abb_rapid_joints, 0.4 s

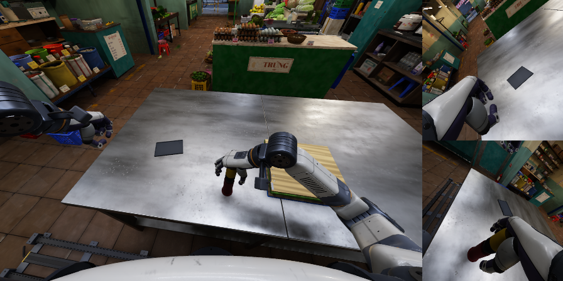R joints 31 39 -39 135 60 -83 6, 375 -68 130, -5 5 -100, 46 89 2, 70, tips 15 4 125, 24 89 126, 6 89 126, -10 40 66, -22 39 57. L joints 81 89 -65 135 74 -76 48, 428 331 267, 0 0 -100, -100 0 0, 3, tips 17 -34 106, 18 -60 107, 7 -44 75, -10 -40 66, -22 -40 59. Torso joints 651. Base. Head 0 48. Camera 129 0 601, 67 0 -74, 0 -100 0
T_ROB_R: MoveAbsJ [31.0,38.6,-39.1,134.7,59.6,-82.7,6.0], vmax, fine, tool0;
T_ROB_R: g_MoveTo 70.3;
T_ROB_R: Set_thumb [15.0,4.1,124.7];
T_ROB_R: Set_index [23.7,89.4,125.5];
T_ROB_R: Set_middle [6.1,89.4,125.7];
T_ROB_R: Set_ring [-10.0,40.0,65.6];
T_ROB_R: Set_little [-21.5,39.1,57.4];
T_ROB_L: MoveAbsJ [80.6,88.5,-64.6,135.0,74.2,-76.0,48.0], vmax, fine, tool0;
T_ROB_L: g_MoveTo 3.0;
T_ROB_L: Set_thumb [17.1,-34.0,106.1];
T_ROB_L: Set_index [18.2,-59.9,107.3];
T_ROB_L: Set_middle [6.7,-44.0,74.6];
T_ROB_L: Set_ring [-10.0,-40.0,65.8];
T_ROB_L: Set_little [-21.7,-39.6,59.1];
Set_torso [650.8];
Set_base [0.0,0.0,0.0];
Set_head [0.0,47.9];

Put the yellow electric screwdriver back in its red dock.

T_ROB_R: MoveAbsJ [32.7,38.2,-38.5,135.2,61.0,-84.2,7.1], vmax, fine, tool0;
T_ROB_R: g_MoveTo 70.4;
T_ROB_R: Set_thumb [15.1,3.6,124.6];
T_ROB_R: Set_index [23.7,90.0,125.4];
T_ROB_R: Set_middle [6.7,90.1,125.5];
T_ROB_R: Set_ring [-10.0,40.1,66.0];
T_ROB_R: Set_little [-21.5,39.0,59.7];
T_ROB_L: g_MoveTo 2.9;
T_ROB_L: Set_thumb [17.2,-34.0,106.1];
T_ROB_L: Set_middle [6.6,-43.8,74.1];
T_ROB_L: Set_ring [-10.0,-39.9,65.8];
T_ROB_L: Set_little [-21.5,-39.7,58.8];
Set_base [0.0,0.1,0.0];
